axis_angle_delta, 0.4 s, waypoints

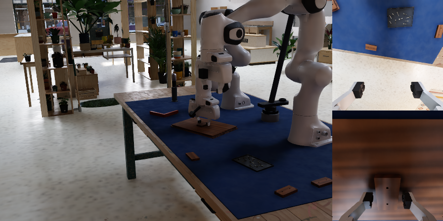R 412 -28 32, 0 0 -100, 43 -90 0, 50. L 591 452 330, -1 0 -100, -17 98 0, 80. Camera 1181 1678 610, -30 -92 -26, -95 32 -3

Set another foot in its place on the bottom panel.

right position: 0.2 -0.2 1.4
left position: 0.5 -0.8 -2.0; rotation: 0.00 0.00 1.00 6.9; gripper: 7.4
